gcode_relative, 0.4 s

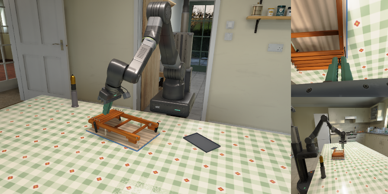R 584 -205 128, -9 -33 -94, 98 -22 -2, 6. Base. Camera 1383 274 504, -90 -32 -31, -34 94 3

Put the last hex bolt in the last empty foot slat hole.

G91 G1 X3.9 Y-12.9 Z-30.0 A-3.6 B-0.9 C-0.1 S0.0
